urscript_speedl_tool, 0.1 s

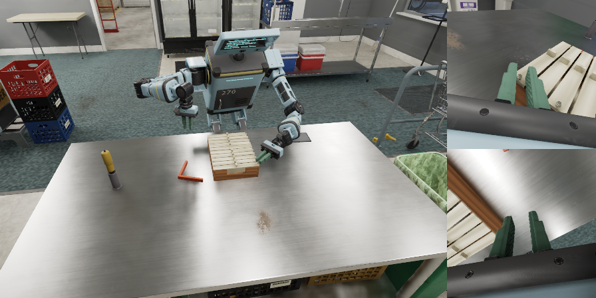R -194 742 1201, -1 100 -1, -97 0 24, 22. L 182 826 1016, -71 17 -68, -69 0 73, 14. Base. Camera 1681, 0 60 80, 100 0 0

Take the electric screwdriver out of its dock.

speedl(in_tool([0.000, 0.000, 0.000, 0.00, 0.00, 0.00]), a=5) # right
rq_move(205) # right
speedl(in_tool([0.124, 0.003, -0.104, 0.00, 0.00, 0.00]), a=5) # left
rq_move(213) # left
set_base([0.000, 0.000, 0.00])
